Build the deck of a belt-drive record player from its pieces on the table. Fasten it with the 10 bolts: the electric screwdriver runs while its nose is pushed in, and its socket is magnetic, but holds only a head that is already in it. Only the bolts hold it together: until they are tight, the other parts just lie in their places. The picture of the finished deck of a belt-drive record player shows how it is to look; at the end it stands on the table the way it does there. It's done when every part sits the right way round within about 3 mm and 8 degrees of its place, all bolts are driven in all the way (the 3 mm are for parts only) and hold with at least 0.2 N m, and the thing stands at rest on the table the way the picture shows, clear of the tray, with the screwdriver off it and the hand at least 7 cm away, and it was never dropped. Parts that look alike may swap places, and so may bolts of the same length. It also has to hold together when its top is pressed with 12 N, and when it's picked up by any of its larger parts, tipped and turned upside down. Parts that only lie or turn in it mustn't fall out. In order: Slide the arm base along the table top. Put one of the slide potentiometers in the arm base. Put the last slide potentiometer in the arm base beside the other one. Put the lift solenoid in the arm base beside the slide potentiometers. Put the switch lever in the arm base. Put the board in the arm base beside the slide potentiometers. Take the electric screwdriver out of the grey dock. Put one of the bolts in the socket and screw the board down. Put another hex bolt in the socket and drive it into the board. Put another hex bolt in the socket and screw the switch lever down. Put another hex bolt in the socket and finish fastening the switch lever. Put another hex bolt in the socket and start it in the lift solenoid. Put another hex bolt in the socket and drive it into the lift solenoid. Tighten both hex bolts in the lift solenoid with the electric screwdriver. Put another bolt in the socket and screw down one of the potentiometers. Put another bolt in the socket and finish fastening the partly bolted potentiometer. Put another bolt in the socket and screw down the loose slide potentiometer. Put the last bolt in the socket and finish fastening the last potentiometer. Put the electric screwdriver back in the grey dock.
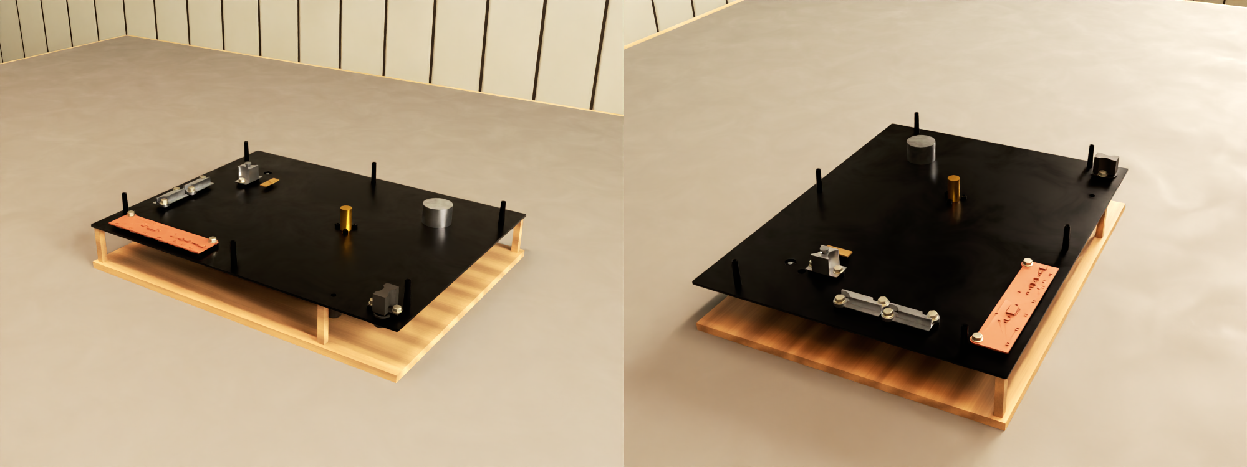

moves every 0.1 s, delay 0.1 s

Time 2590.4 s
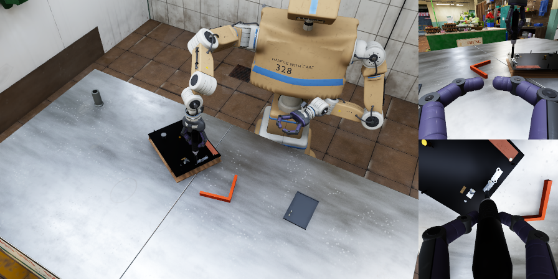C548 R487771489503600496592496461022t500481645i500520646e496690544 L578778514417503444444500583010t500514630i500487631e687783537

hold
hold
hold
hold
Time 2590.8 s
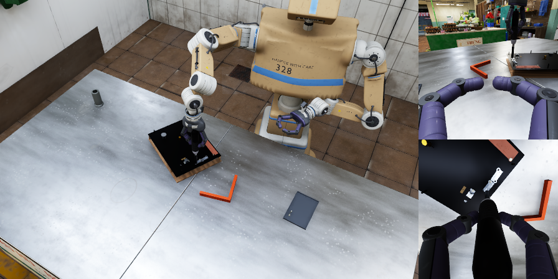C548 R487771489503600496592496461022t500481645i500520646e496690544 L578778514417503444444500583010t500514630i500487631e687783537

hold
hold
hold
hold
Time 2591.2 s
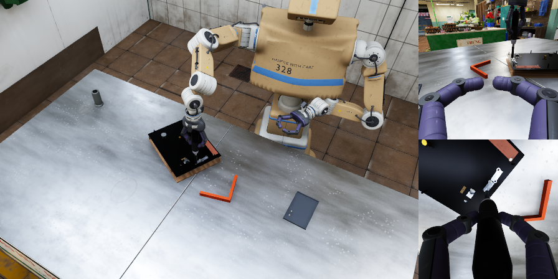C548 R487771489503600496592496461022t500481645i500520646e496690544 L578778514417503444444500583010t500514630i500487631e687783537

hold
hold
hold
hold
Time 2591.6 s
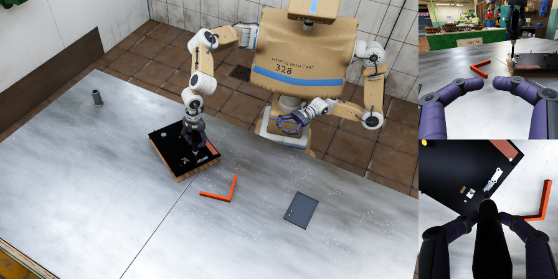C548 R487771489503600496592496461022t500481645i500520646e496690544 L578778514417503444444500583010t500514630i500487631e687783537

hold
hold
hold
hold
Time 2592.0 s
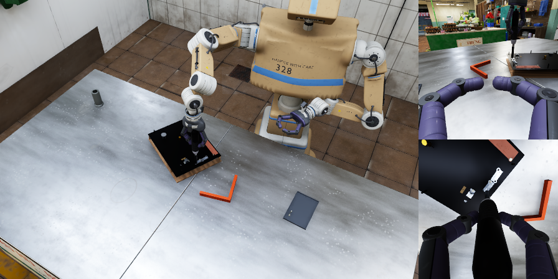C548 R487771489503600496592496461022t500481645i500520646e496690544 L578778514417503444444500583010t500514630i500487631e687783537

hold
hold
R500499501
R500499500501500501500
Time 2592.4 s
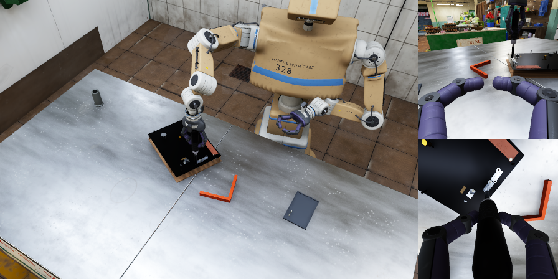C548 R487771489503600496592496461022t500481645i500520646e496691544 L578778514417503444444500583010t500514630i500487631e687783537

R501500500502500502500t500523490i500466482
Rt500509497i500486495
Rt500499500i500501500
R501500502500500501500t500497500i500503500
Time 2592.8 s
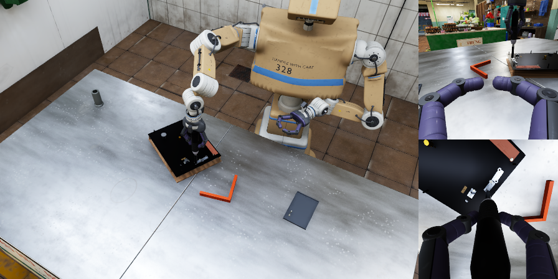C548 R487771489501600498592498461024t500480645i500521646e498691543 L579778514417503444444500583010t500514630i500487631e687783537

Rt500496500i500504500
Rt500494500i500505500
Ri500505500
Ri500503500
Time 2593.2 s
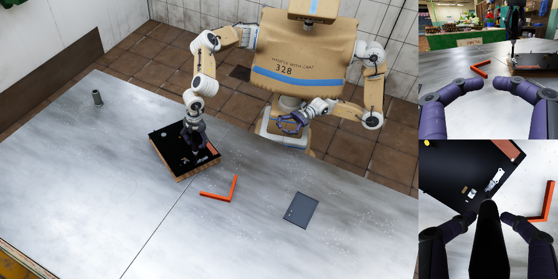C548 R487772489500600498592499461036t500474645i500526646e498691543 L578778514417503444444500583010t500514630i500487631e687783537

Ri500501500
Rt500500501
Rt500500501
hold
